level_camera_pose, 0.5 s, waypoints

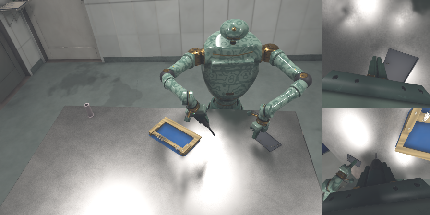R 131 1053 1039, 42 91 6, -86 38 34, 35. L 440 1230 1047, -21 98 -4, 83 20 52, 2. Base. Camera 1282, -7 66 74, 99 11 0
R533763510542591506414538534035 L610807512479598496583520552002 B500500500

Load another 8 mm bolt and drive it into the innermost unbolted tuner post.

R548766512556582508419552527025 L600806513464593493593535494003
